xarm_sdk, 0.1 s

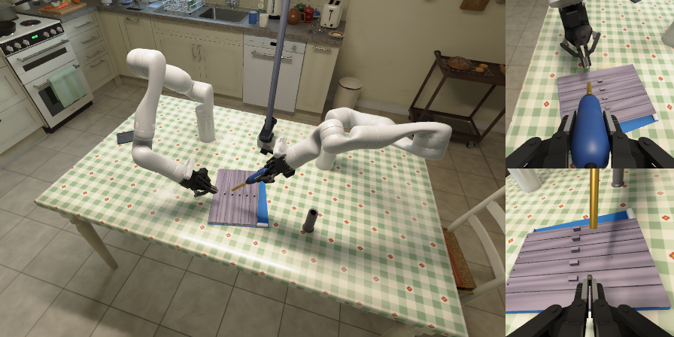R 472 -118 851, -28 71 -65, 96 22 -17, 2. L 458 87 999, 0 -66 -75, -100 -2 2, 33. Camera 1116 223 1705, -68 -18 -71, -29 96 4
right.set_servo_cartesian([471.7, -118.0, 850.6, -165.6, -47.6, 92.2])
right.set_gripper_position(20)
left.set_servo_cartesian([458.2, 87.1, 999.4, 178.3, -41.1, -87.7])
left.set_gripper_position(329)

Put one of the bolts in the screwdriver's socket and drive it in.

right.set_servo_cartesian([465.6, -93.0, 845.0, -166.3, -45.6, 93.2])
right.set_gripper_position(3)
left.set_servo_cartesian([458.0, 68.3, 999.1, 178.3, -36.1, -87.2])
left.set_gripper_position(4)
